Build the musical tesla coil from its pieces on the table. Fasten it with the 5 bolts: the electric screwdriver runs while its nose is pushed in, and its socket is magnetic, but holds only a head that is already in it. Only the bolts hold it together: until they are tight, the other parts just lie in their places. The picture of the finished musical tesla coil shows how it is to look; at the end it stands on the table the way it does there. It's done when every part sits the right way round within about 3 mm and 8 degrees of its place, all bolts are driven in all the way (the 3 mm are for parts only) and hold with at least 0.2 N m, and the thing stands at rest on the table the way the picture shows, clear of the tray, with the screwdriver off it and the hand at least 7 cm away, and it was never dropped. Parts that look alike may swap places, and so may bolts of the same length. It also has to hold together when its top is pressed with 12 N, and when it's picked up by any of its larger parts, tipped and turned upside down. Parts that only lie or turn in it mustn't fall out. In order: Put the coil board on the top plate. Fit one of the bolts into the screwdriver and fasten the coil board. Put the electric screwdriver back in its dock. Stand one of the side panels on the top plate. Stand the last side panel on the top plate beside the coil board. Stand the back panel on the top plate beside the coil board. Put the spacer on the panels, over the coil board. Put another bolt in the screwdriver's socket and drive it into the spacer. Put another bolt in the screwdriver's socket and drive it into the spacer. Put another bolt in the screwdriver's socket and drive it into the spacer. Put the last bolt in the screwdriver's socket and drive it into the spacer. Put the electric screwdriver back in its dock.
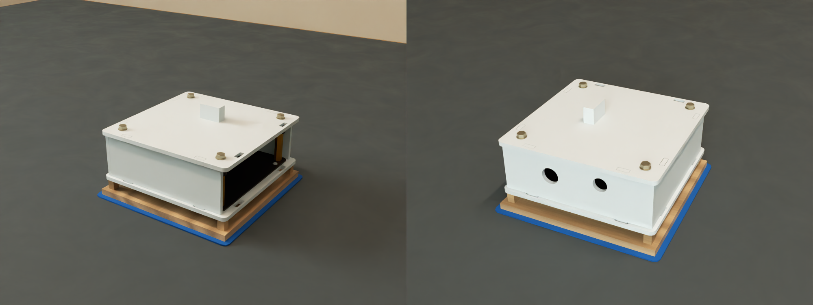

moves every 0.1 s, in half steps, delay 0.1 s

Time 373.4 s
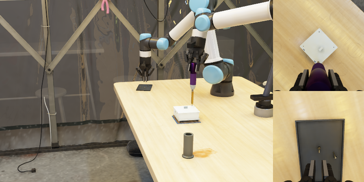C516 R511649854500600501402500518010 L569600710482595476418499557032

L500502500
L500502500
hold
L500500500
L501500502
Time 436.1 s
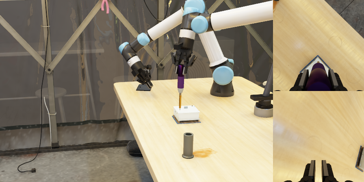C516 R517643794552576462553436444010 L550599685482596477418498557032

R500496602492444546500
R500496602494442545500
R502494604497440542500
R502494604501440541500
R502494604504438539500
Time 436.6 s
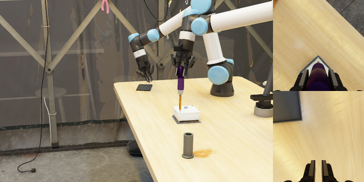C516 R517641823532592477593465490010 L550600684482595476418499557032

R503494605506436537500
R503494602509436535500
R502496604512434532500
R499512588514444525500
R499536567511460519500
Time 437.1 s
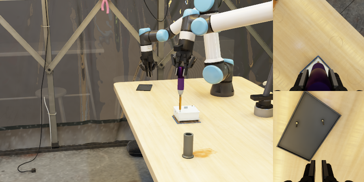C516 R518640851508599494589495545010 L550600684482595476418499557032

R500546537508476512500
R500542513
R500526500
hold
hold
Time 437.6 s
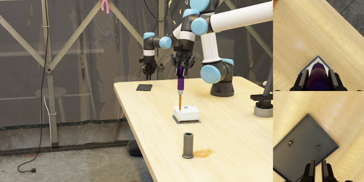C516 R518649861500600500578500562010 L550600685482595476418499557032

R500500500
hold
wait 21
L502498499
L503500500
L503500500
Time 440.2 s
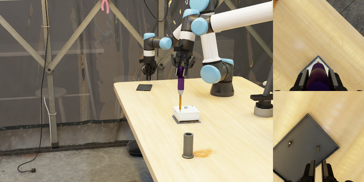C516 R518649861500600500578500562010 L550600684482595476418499557032

hold
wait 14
L498498501
hold
hold
hold
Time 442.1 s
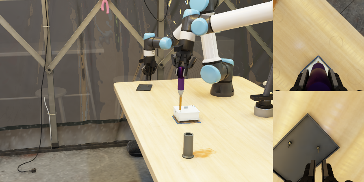C516 R518649861500600500578500562010 L550600685482595476418499557032

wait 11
L500502500
hold
L500504500
hold
L500504500
hold
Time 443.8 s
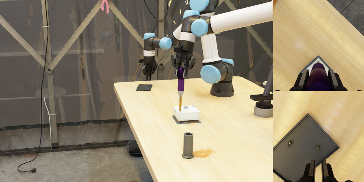C516 R518649861500600500578500562010 L550601684482595476418499557032

L500502500
hold
L500500500
L500500500
hold
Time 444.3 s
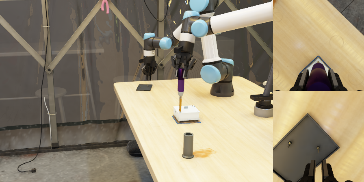C516 R518649861500600500578500562010 L550602684482595476418499557032

hold
hold
hold
hold
hold
hold
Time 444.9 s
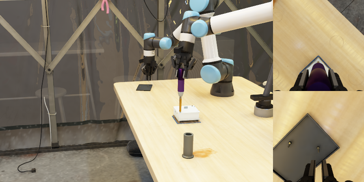C516 R518649861500600500578500562010 L550602684482595476418499557032

hold
hold
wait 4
L500502500
L500506500
L500508500
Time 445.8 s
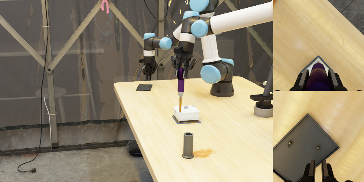C516 R518649861500600500578500562010 L550602684482595476418499557032

L500508500
hold
L502508499
hold
L500508500
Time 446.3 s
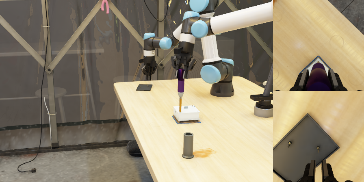C516 R518649861500600500578500562010 L551603684482595476418499557032

hold
hold
hold
hold
hold
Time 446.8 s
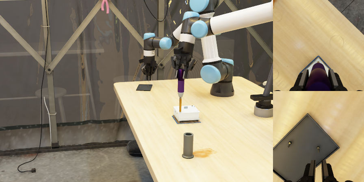C516 R518649861500600500578500562010 L550603684482595476418499557032

hold
L500510500
hold
hold
hold
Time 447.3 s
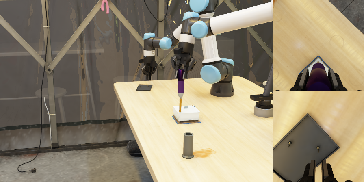C516 R518649861500600500578500562010 L550603685482595476418499557032

L502510499
hold
hold
hold
L500510500
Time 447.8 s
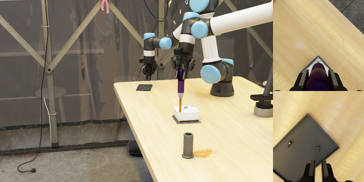C516 R518649861500600500578500562010 L550604684482595476418499557032

hold
hold
hold
hold
L502510499
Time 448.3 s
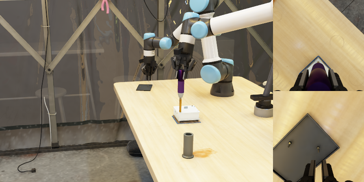C516 R518649861500600500578500562010 L550604685482595476418499557032

hold
hold
hold
L500510500
hold
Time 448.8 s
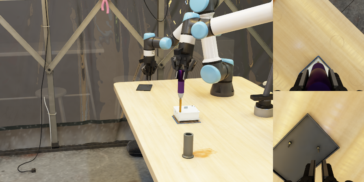C516 R518649861500600500578500562010 L550604684482595476418499557032

hold
hold
hold
hold
hold
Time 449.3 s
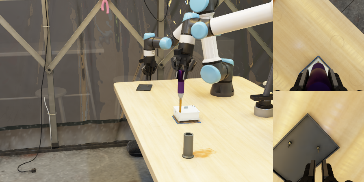C516 R518649861500600500578500562010 L550604684482595476418499557032

L500510500
hold
R500504500500498500500
R500508500
R499510498500498500500 L502510499
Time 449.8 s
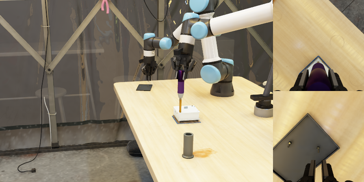C516 R518650861500600500578500563010 L550604685482595476418499557032

R497512500500496500500
R498512501
R500512500500498500500
R500510500500498500500
R500512500500498500500
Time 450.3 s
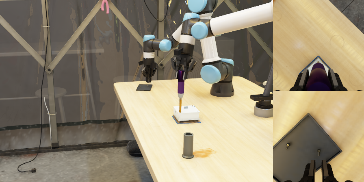C516 R518653861500600500576500565010 L550604684482595476418499557032

R500510500500498500500
R500510500500498500500
R500512500
R500514500500498500500
R500512500
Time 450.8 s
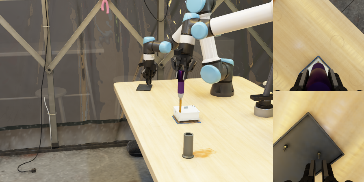C516 R518656861500600500575500566010 L550604684482595476418499557032

R500510500
R500510500
R500510500
R500508500
R500506500
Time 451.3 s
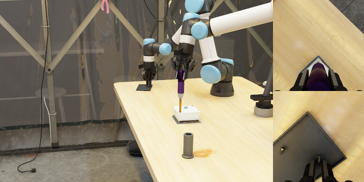C516 R518659861500600500575500566010 L550604684482595476418499557032

R500506500
R500500500
hold
hold
hold
hold
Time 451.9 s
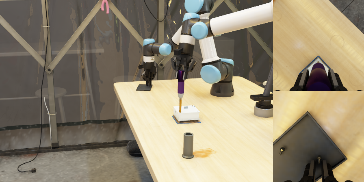C516 R518659861500600500575500566010 L550604684482595476418499557032

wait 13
R500496500
R500486500
R500474500
R500460500
R500456500
R500466500
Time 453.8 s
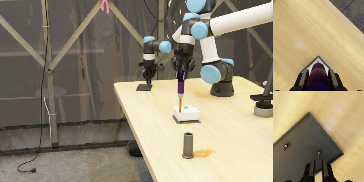C516 R518654861500600500575500566010 L550604684482595476418499557032

R500480500
R500490500
hold
hold
hold
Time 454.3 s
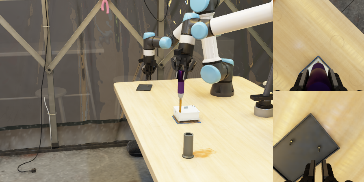C516 R518648861500600500575500566010 L550604684482595476418499557032

hold
hold
hold
hold
hold
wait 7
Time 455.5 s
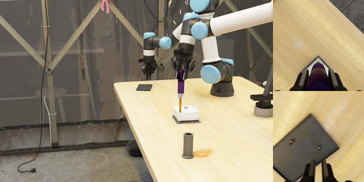C516 R518648861500600500575500566010 L550604684482595476418499557032

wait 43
R500504503
R495514507500498500500
R492526509
R489532512500498500500
R489532512
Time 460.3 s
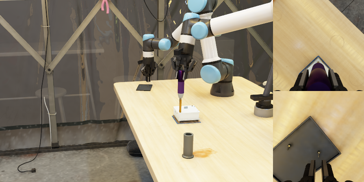C516 R517652862500600500574500567010 L550604684482595476418499557032

R494526508
R498518504
R501514502
R500512500
R500510500
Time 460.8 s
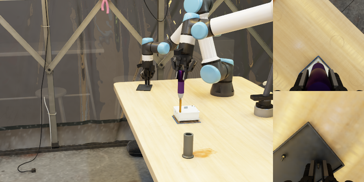C516 R515658864500600500574500567010 L550604684482595476418499557032

R500508500
hold
hold
hold
R500500500500498500490
hold
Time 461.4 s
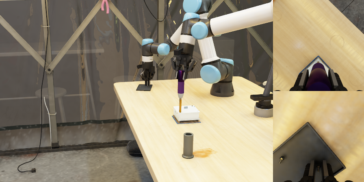C516 R515659864500600500574500568010 L550604684482595476418499557032

hold
hold
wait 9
R497492500
R496486501
R494492502
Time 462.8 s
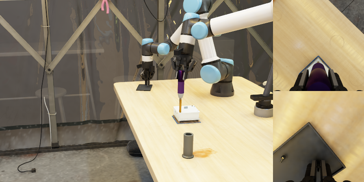C516 R515658864500600500573500568006 L550604684482595476418499557032

R493504501
R494510500
R497510500500500500514
R500506500500500500505
hold
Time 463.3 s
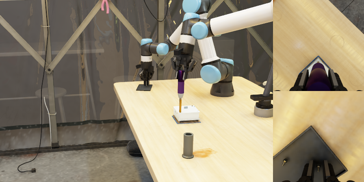C516 R514659864500600500573500568021 L550604684482595476418499557032

hold
hold
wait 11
R500496500
R500486500
R503474497
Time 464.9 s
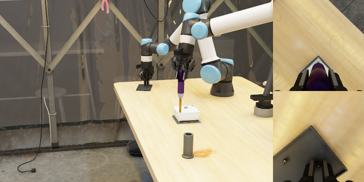C516 R514659864500600500573500568011 L550604684482595476418499557032

R508462494
R509460489
R509468489
R508480491
hold
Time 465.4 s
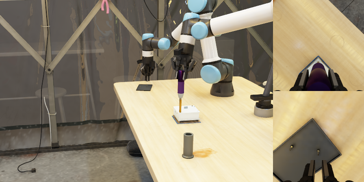C516 R516650862500600500573500568011 L550604684482595476418499557032

hold
hold
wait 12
R500502500
R500506500
R500510500
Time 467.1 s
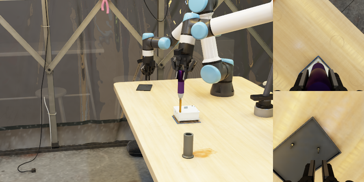C516 R516649862500600500573500568011 L550604684482595476418499557032

R500512500
R500512500
R500510500
R499510498
R499510498
